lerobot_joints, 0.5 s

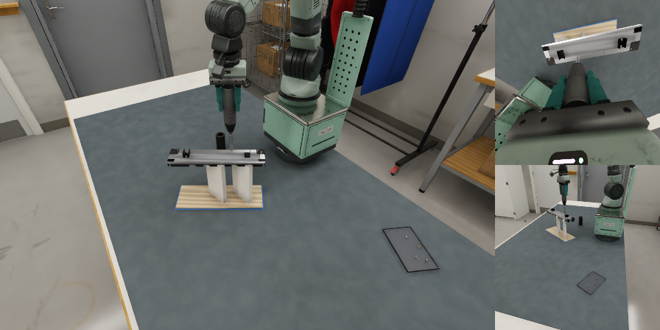R joints -27 9 -14 118 2 54 135, 362 63 1113, 0 0 -100, 84 -54 0, 37. Camera 703 676 1482, -42 -64 -65, -84 55 0
{"j1.pos": -27.2, "j2.pos": 8.5, "j3.pos": -14.1, "j4.pos": 117.7, "j5.pos": 2.4, "j6.pos": 54.1, "j7.pos": 134.9, "grip.pos": 40}

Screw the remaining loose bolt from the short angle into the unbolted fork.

{"j1.pos": -27.1, "j2.pos": 8.4, "j3.pos": -14.1, "j4.pos": 117.6, "j5.pos": 2.6, "j6.pos": 54.3, "j7.pos": 134.7, "grip.pos": 1}
